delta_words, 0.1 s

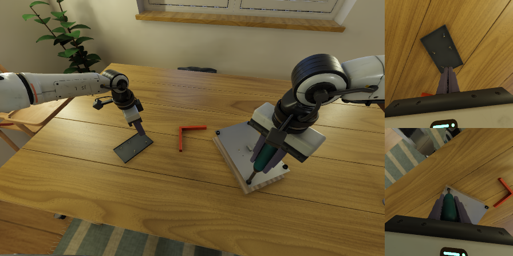R 190 394 210, 1 100 0, -62 1 79, 31. L -221 533 433, 6 100 4, -48 -1 88, 2. Base. Camera 1351, 0 76 65, 100 0 0

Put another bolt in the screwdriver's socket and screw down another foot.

R right 2 down 1 tipaway 0 close 30 L right 5 up 7 near 2 cw 9 close 1
